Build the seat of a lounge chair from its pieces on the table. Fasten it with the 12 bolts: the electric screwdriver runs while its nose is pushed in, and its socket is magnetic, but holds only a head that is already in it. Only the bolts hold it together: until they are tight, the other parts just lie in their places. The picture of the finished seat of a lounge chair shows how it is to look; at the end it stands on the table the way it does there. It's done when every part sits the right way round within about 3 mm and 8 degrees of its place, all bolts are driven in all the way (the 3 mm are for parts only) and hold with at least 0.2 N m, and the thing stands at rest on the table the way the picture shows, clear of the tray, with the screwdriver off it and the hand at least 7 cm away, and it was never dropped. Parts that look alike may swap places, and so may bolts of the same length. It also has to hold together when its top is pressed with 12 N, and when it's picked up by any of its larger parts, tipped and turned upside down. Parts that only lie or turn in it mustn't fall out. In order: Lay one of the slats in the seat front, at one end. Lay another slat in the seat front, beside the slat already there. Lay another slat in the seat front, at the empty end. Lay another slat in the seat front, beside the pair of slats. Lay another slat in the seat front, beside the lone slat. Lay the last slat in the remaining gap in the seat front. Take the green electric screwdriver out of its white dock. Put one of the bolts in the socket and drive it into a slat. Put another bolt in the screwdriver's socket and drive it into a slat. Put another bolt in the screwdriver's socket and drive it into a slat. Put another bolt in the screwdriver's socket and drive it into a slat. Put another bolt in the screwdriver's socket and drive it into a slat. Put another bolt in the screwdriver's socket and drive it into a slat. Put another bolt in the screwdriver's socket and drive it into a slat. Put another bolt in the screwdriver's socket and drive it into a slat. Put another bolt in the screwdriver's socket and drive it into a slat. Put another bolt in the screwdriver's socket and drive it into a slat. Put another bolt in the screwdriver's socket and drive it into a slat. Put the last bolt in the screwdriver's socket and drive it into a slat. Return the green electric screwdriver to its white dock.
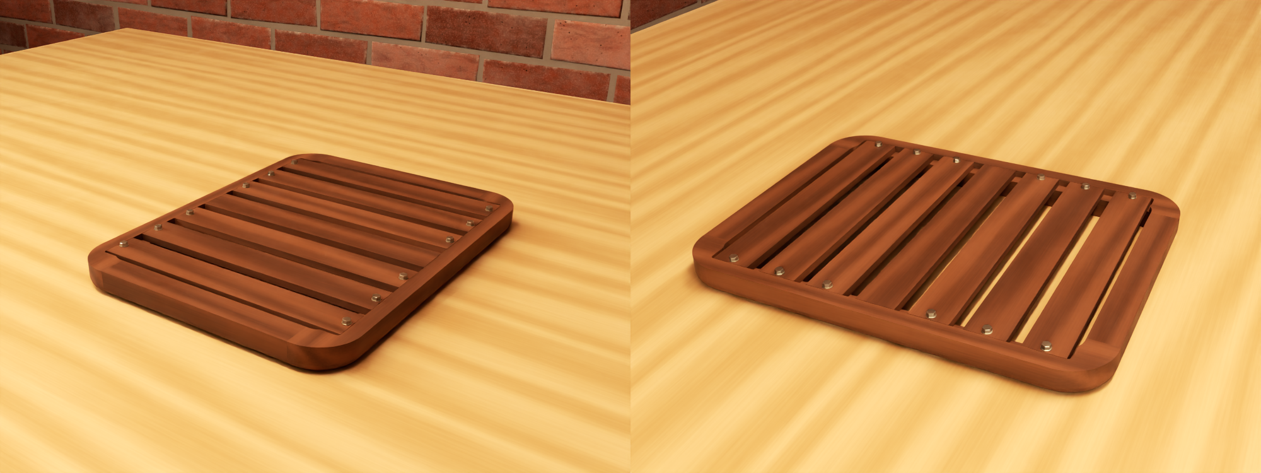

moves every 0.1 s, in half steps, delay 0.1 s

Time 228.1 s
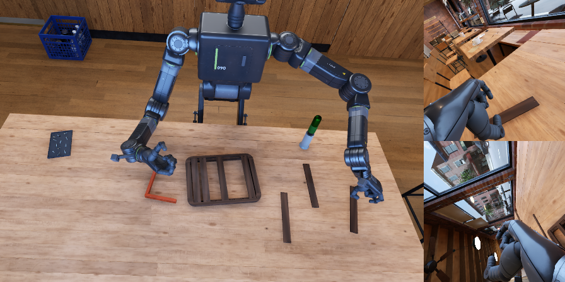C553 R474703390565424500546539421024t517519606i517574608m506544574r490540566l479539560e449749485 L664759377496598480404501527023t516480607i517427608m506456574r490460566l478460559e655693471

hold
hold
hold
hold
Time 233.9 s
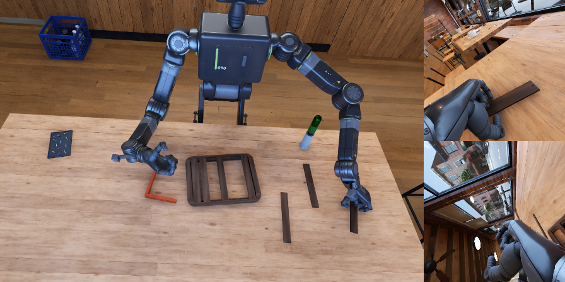C553 R474703390565424500546539421024t517519606i517574608m506544574r490540566l479539560e449749485 L663780377495598480404501527023t517479606i517427608m506456574r490460566l478460559e651703468

Lt500498500i500502500
Lt500495499i500504499m500500498r500500498l501500499
Lt500493499i501506498m500500497r500500497l501500497
Lm500500497r500500497
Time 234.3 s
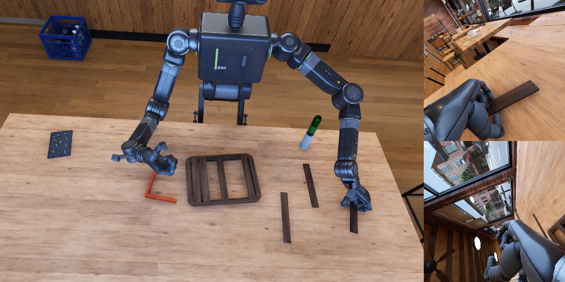C553 R474703390565424500546539421024t517519606i517574608m506544574r490540566l479539560e449749485 L663780377495598480404501527017t517476605i517431607m507456572r490460564l479460558e651703468

Lt500495500i500504499m500500497r500500497l500500498
Lt500496500i500503500m500500497r500500497l500500498
Lt501496500m500500497l500500498
Lt501495499i501504499m500500497r500499497l500499498
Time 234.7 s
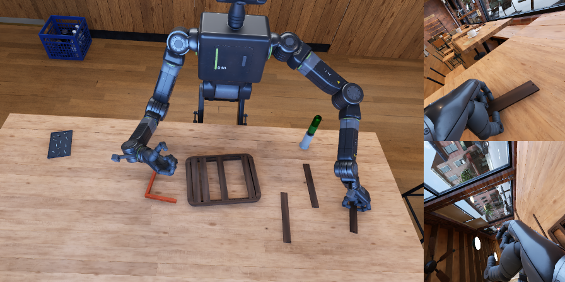C553 R474703390565424500546539421024t517519606i517574608m506544574r490540566l479539560e449749485 L663780377495598480404501527014t517473606i517433607m507456568r490460560l479460555e651703468

Lt501494499i501505499m500500497l500499498
Lm500500497r500499497l500499498
Lm500500497l500499498
Lm500499498r500499498
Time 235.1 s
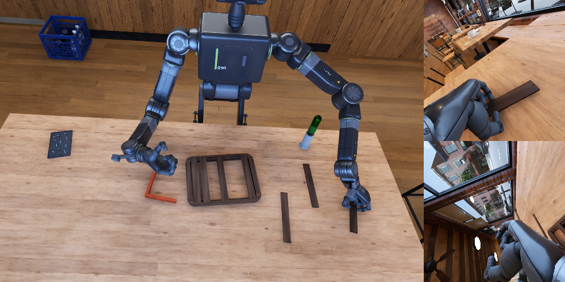C553 R474702390565424500546539421024t517519606i517574608m506544574r490540566l479539560e449749485 L663780377495598480404501527013t517473606i518433607m507456565r490459558l479459552e651703468

Ll500499499
Lm500499499r500499499
Lt500494498r500498499
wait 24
L501500502
L501484502
L499460503
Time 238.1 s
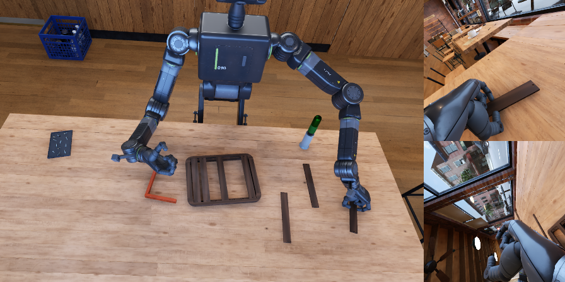C553 R474703390565424500546539421024t517519606i517574608m506544574r490540566l479539560e449749485 L663780377495598481404501527014t517473606i518433607m507455562r490457556l478458551e651703468

L491430504500504500500e522464515
L479408509500510500500i501507498
L456414512501524502500
L429440516501538502500t501494498
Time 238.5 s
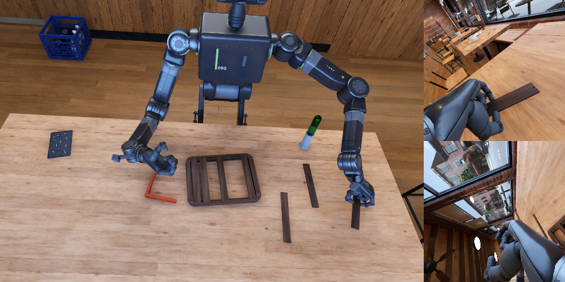C553 R474702390565424500546539421024t517519606i517574608m506544574r490540566l479539560e449748485 L659765378494598481406501534014t517473606i518433608m507455562r490457556l478458551e656695473

L407464515501550504500
L400478515501554504500
L398488516501556504500e512486518
L397494517501558504500
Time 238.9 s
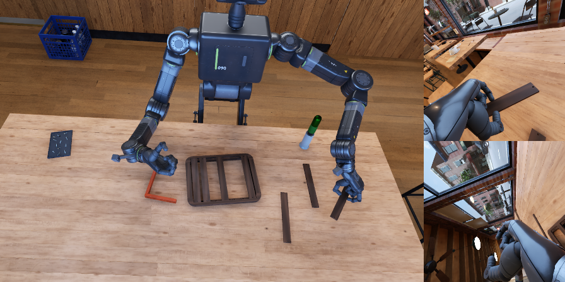C553 R474703390565424500546539421024t517519606i517574608m506544574r490540566l479539560e449748485 L639760382486598485423499564014t518473606i518434608m507455562r490457556l478458551e659693477

L394498521501558504500
L392500521501556504500
L390498522501556504500
L393494520501556504500i501506497
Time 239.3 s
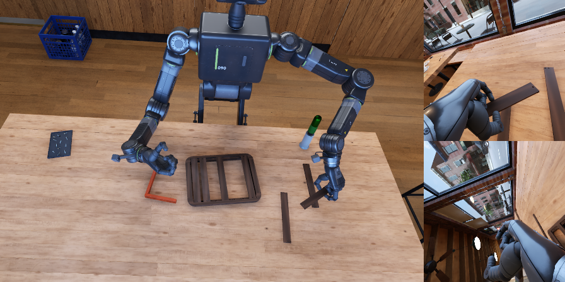C553 R474702390565424500546539421024t517519606i517574608m506544574r490540566l479539560e449748485 L618760387479597493454497589014t518473606i518434608m507455562r490457556l478458551e660692478

L393494520501556504500
L394496517499556503500e490500478
L393498520499556503500
L392498521501558504500t500493498
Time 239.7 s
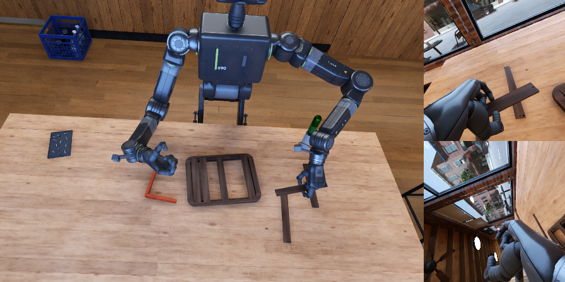C553 R474703390565424500546539421024t517519606i517574608m506544574r490540566l479539560e449749485 L597759392476597501490496599014t518473606i518434608m507455562r490457556l478458551e658693474

L391496524501558504500
L392496521501556504500
L394496521501556504500e469502456
L397496522501556504500
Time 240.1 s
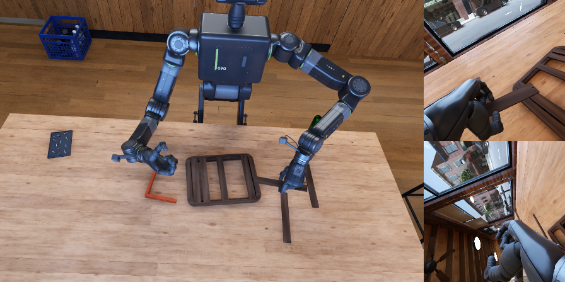C553 R474702390565424500546539421024t517519606i517574608m506544574r490540566l479539560e449749485 L577759397476596512529496596014t517473607i518434608m507455562r490457556l478458551e652694467

L396494523501558504500
L392500525501556504500
L390498522499558503500
L392498518499556503500
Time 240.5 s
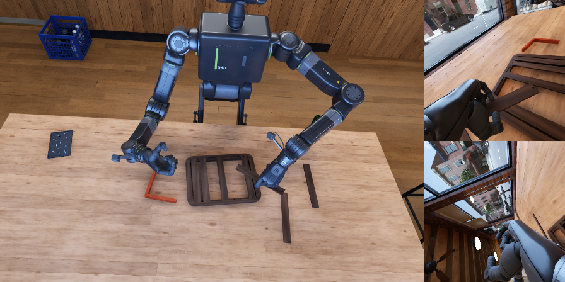C553 R474703390565424500546539421024t517519606i517574608m506544574r490540566l479539560e449748485 L556759402480596521563497578014t517473607i518434608m507455562r490457556l478458551e643697456

L392496518501556504500e426516441
L392496518501556504500
L393496520498556504500
L392500521498556504500
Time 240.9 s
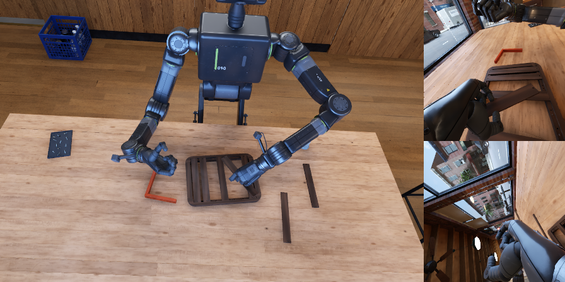C553 R474703390565424500546539421024t517519606i517574608m506544574r490540566l479539560e449749485 L536759405487595527588498548014t517473607i518434608m507455562r490457556l478458551e626701445

L394508524501556504500
L397514525501556504500
L426522518499540503500e408518477
L462528511498522501500
